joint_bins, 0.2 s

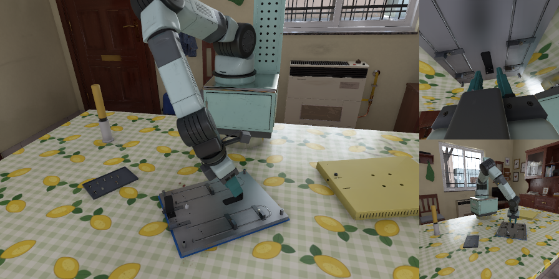R joints 26 64 36 103 -23 40 67, 409 42 820, -29 31 -91, -76 -65 2, 33. Camera 1001 154 1282, -85 -25 -46, -26 96 -4

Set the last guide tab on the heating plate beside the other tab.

147 157 144 93 148 177 98 87
